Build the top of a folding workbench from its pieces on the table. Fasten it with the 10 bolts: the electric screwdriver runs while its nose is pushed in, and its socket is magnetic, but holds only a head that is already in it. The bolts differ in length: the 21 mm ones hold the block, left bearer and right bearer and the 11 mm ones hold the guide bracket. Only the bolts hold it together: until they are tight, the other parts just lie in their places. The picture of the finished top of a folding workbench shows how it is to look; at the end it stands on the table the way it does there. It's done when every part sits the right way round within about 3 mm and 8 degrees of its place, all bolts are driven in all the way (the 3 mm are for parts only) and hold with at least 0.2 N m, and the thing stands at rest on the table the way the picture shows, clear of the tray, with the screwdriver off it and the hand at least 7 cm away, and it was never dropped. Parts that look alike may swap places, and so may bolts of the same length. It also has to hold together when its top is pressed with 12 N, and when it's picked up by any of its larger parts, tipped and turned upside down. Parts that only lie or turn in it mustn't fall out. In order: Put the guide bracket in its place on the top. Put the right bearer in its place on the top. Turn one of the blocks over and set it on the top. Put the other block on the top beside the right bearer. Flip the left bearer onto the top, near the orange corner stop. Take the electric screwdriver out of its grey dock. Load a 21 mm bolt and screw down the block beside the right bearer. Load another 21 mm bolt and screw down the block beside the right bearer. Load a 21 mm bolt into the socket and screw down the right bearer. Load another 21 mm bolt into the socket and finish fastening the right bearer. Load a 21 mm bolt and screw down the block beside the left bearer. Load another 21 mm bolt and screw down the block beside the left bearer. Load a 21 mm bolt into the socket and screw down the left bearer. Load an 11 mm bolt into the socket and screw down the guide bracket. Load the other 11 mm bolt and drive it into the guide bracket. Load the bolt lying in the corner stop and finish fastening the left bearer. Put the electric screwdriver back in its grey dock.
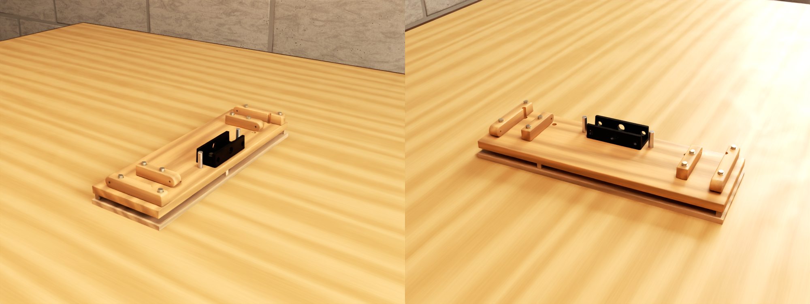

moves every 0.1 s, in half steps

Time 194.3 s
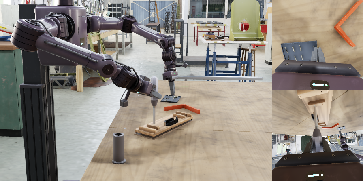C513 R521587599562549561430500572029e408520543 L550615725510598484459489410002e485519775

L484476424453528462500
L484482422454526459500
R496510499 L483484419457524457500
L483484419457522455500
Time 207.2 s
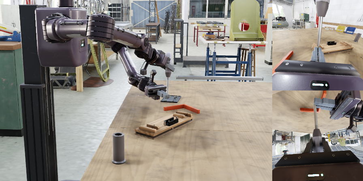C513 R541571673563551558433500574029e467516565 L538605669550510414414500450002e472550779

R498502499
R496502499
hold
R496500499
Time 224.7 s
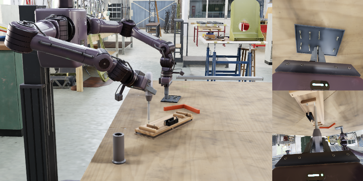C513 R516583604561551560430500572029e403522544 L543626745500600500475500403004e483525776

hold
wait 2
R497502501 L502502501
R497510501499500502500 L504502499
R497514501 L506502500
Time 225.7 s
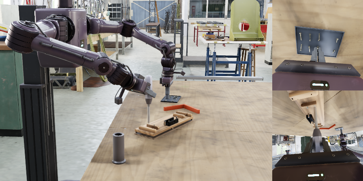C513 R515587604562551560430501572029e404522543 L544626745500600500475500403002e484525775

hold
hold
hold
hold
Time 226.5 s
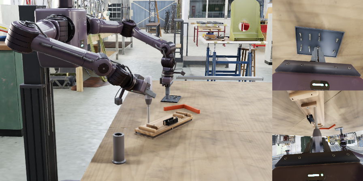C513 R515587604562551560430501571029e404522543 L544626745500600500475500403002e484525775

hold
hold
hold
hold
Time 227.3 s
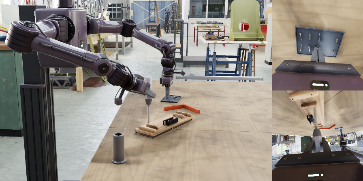C513 R515587604562551560430501572029e404522543 L544626745500600500475500403002e484525775

hold
hold
hold
hold
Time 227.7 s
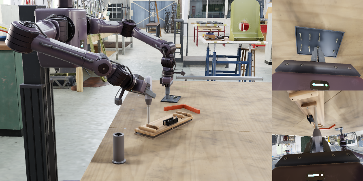C513 R515587604562551560430501571029e404522543 L544626745500600500475500403002e484525775

R496508501
hold
hold
hold
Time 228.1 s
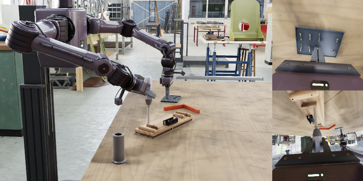C513 R515587604562551560430501571029e404522543 L544626745500600500475500403002e484525775

hold
hold
hold
hold
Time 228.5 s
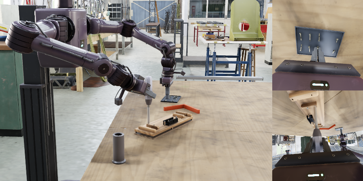C513 R515587604562551560430500572029e404522543 L544626745500600500475500403002e484525775

L497490501
L496472499498500499500
L496456478493504496500
L494450450484510491500
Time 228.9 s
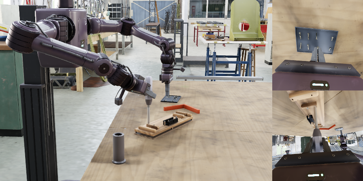C513 R515587604562551560430500571029e404522543 L544620742502600496472497404002e483523777

L494456431472516481500
L492468418463524472500
R494506498 L490476415456528466500
L493480414455528461500
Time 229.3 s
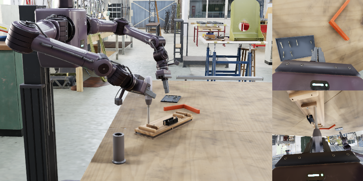C513 R515587604562551560430500571029e404522543 L542614726517594471456481412002e473524787

L494484412457528457500
L494486410458526454500
L494486410458524452500
R494508498 L492484412460522448500e484530505
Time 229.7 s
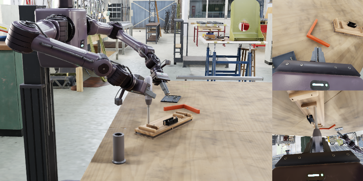C513 R515587604562551560430500572029e404522543 L541610704538566435429475434002e463530793

L492484412460518446500
R494508498 L494484412463516445500
R496508501 L493488414466512448500
L494490417467508450500
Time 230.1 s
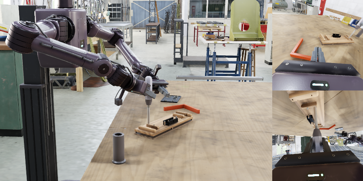C513 R515588604562551560430500572029e404522543 L539607685548528417415490448002e465540790

L494490423475504459500
R494508498 L493492433485502472500
L493492448492500485500
R496508501 L493494462
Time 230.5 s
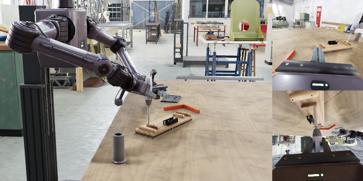C513 R515588604562551560430500571029e404522543 L539605672550510414414500449002e470551781

R496508501 L494498479
hold
hold
R496508501
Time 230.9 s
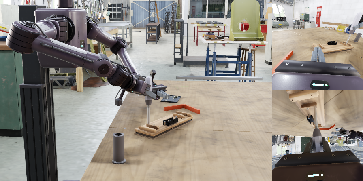C513 R515588604562551560430500572029e405522543 L538605669551510414414500449002e471552780

L499498502
R494508500
hold
R494508500
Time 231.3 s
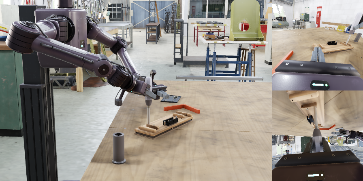C513 R515588604562551560430500571029e404522543 L538605669551510414414500449002e471552780

hold
hold
R496508499
hold
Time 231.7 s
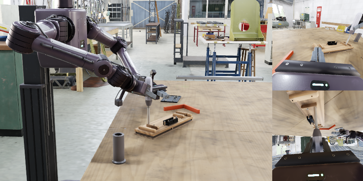C513 R515588604562551560430500571029e405522543 L538605669551510414414500449002e471552780

hold
R494508498
hold
hold
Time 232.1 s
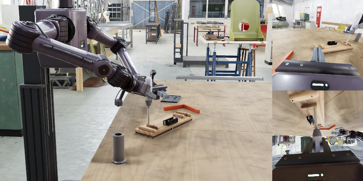C513 R515588604562551560430500571029e405522543 L538605669551510414414500449002e471552780

hold
hold
R496508501
hold
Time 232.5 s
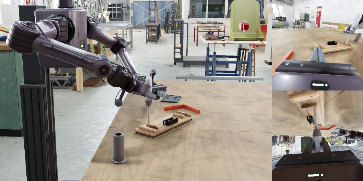C513 R515588604562551560430500571029e405522543 L538605669551510414414500449002e471552780

hold
hold
hold
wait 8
R496506501
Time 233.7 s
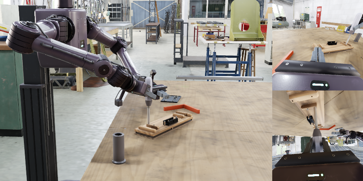C513 R515588604562551560430500571029e405522543 L538605669551510414414500449002e471552780

R501502504496500505500
R505500510491500510500
R509502518486500512500
R512506521481500515500
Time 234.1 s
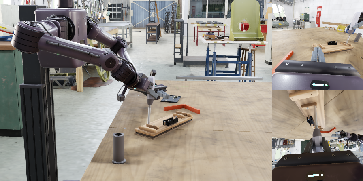C513 R518588607557561555430501571029e409522543 L538605669551510414414500449002e471552780

R516510524478500518500
R516512524478500518500
R514512523478500516500
R512508521481500513500
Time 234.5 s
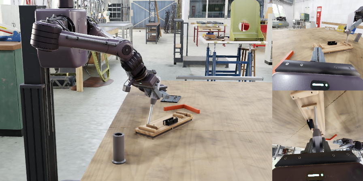C513 R521591611547577543429504571029e424521543 L538605669551510414414500449002e471552780

R507494513489500507500
R503476511
R507460525
R512454541503500497500
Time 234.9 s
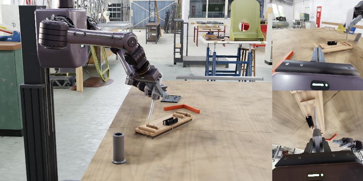C513 R523587614546579541430504571029e430519545 L538605669550510414414500449002e470552780

R519454560506502494500e538486512
R521460574509502490500
R521464580512502489500
R521468582514502490500
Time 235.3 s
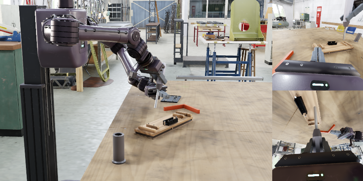C513 R529577632552572546431503572029e439517547 L538605669551510414414500449002e470552780

R521468582514500488500
R521466582514500488500e549498524
R520468579514502490500
R520470579514502488500
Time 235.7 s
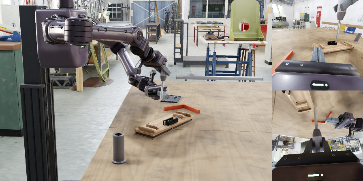C513 R535571650558562553432502573029e449517552 L538605669551510414414500449002e470552780

R517470581514502488500
R518470579512502489500e551502537
R517476574509500492500 Le506496494
R515484565506500495500e547502538
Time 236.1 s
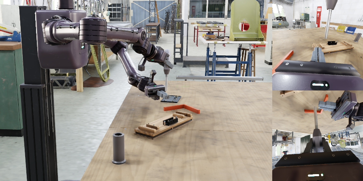C513 R540565667563553557432501574029e461517559 L538604669551510414414500449002e471552781

R511498547505500497500 Le505496491
R504516526e523516522
R501516509
R497508501
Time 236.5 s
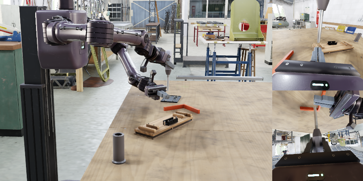C513 R541568673563552558432500574029e466520564 L538605669551510414414500449002e471552781

R494508498
R497502497
hold
hold
hold
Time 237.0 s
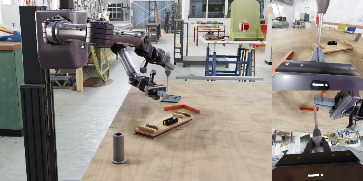C513 R541569673563552558432500574029e466520564 L538605669551510414414500449002e471552781

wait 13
R498500499
R498506499
R500512500
R500508500
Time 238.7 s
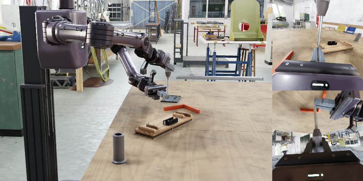C513 R541571673563552558432500574029e466521564 L538605669551510414414500449002e471552781

R497504501
hold
R496500499
hold
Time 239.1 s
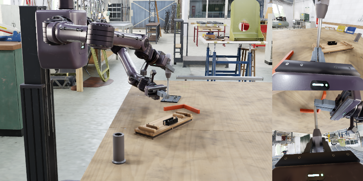C513 R541572673563552558432500574029e467522564 L538605669550510414414500449002e471552781

R496500499
R496500499
R496500499
R496500499
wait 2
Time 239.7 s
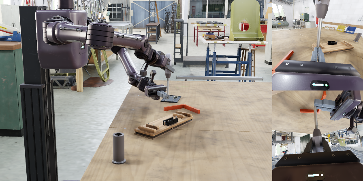C513 R541572673563552558432500574029e466522564 L538605669550511414414500449002e471552781

hold
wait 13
R499500497499510502500 L499496497499490497500
R499502496499524502500 L499496497499476497500
R497500495500534500500 L498496499498466499500
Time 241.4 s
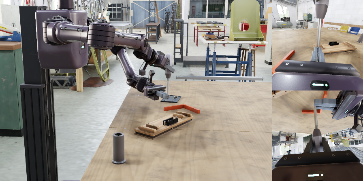C513 R542573672568553552439500579029e468522566 L538605669558510419419500442002e470554780

R497500495500536500500 L497494501498464499500
R499500497500522500500e520498523 L499496502498478499500
R498500499500504500500 L499496502500498500500
R497500501500486500500 L500496500501514498500
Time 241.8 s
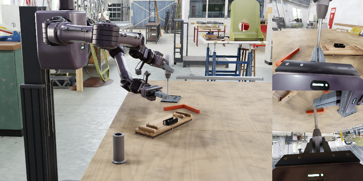C513 R542573672575552540453500588029e471522569 L538605670570510429429500430002e469558779

R495500503499472502500 L497496497499528497500
R493502502499466502500 L495496496498534499500
R492500504500464500500e484496483 L497494497500536500500
R492500504499464502500 L497494497500536500500e521474494
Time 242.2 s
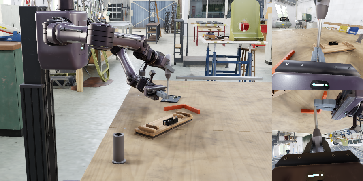C513 R541573672564552557433500574029e466522564 L538605669551510414414500449002e470553781

R494498506499464502500 L496494499498536499500
R492500504500466500500 L498494499499534497500
R493504502500470500500 L497498497498530499500
hold
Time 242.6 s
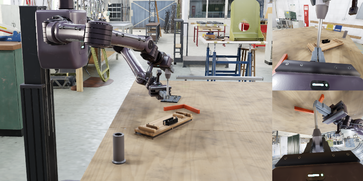C513 R540573673549552570418500557029e465521563 L538605669530510405405500470002e475549778

R497498501499502502500 L498494499500498500500
R499498502500516500500 L498494499501484498500
R503500499500528500500 L498496499499472497500
R503500497500532500500 L497496501498468499500
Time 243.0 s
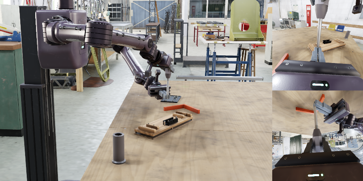C513 R541572673553553566422500562029e466520563 L538605669537510408407500463002e473550780

R501500496503530499500 L499496502498470499500
R501500496503522499500 L499496502498480499500
hold
L498496499
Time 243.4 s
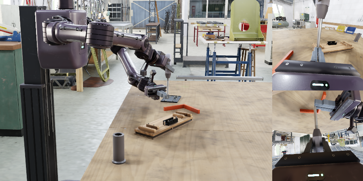C513 R541572673562552558432500573029e466521564 L538605670550510414414499449002e471552781

hold
hold
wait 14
R498500499500504500500 L498496499501498498500
R499500496500516500500 L499496497499484497500
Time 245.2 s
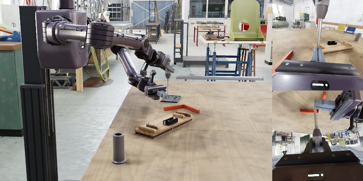C513 R541572673563552557433500574029e467521564 L538605669551510414414500449002e471552781

R500502494500530500500 L498496499498470499500
R498502493500536500500 L497496501498464499500
R499500496501534498500 L499498502500468500500
hold
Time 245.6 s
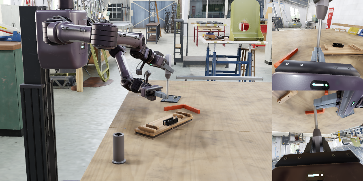C513 R542573671575552541452500588029e471523569 L538605669570510429429500430002e469558779

R499498502500498500500 L500496500499504497500
R499498504499480502500e490492486 L499496497499522497500
R496498505500468500500 L497496497500532500500
R493500502502464501500 L497496497500536500500
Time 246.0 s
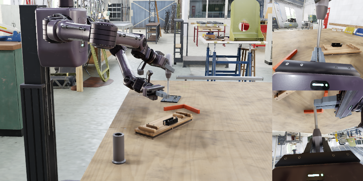C513 R542572672569552550441500581029e468522566 L538605670560510421420500439002e469554779

R491502501501464503500 L495498496500536500500
R491498503500464500500 L496494499500536500500
R491498503500466500500 L496496501498536499500
R493500502499470502500 L496496501498532499500
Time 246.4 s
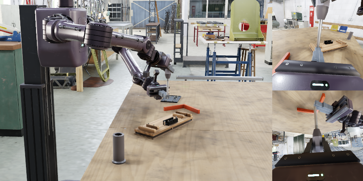C513 R540573673553552567422500562029e465522563 L538605669536509407407499464000e473550779

R495498503499474502500 L497496501501524498500
R498498499498490499500 L498496499501508498500
R500500500498508499500 L498496499500492500500
R501500498500522500500e508496507 L498496499500478500500
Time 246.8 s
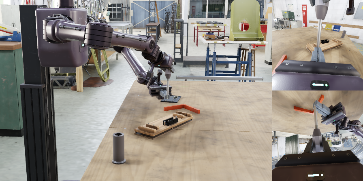C513 R540573673547552571417499555029e465522563 L538605669528510405404500471002e474549778

R503498499500532500500 L497496501498468499500e488516513
R501496498501532498500 L497496501498468499500
R499496496501526498500 L499494502500476500500
R499500496500514500500 L498500499500486500500
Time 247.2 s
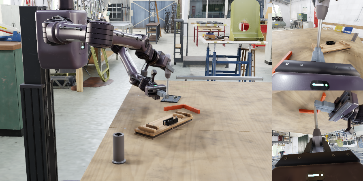C513 R541572673560552560429500571029e466521564 L538605669547510412412500453000e471551781

L500500500
hold
hold
hold
hold
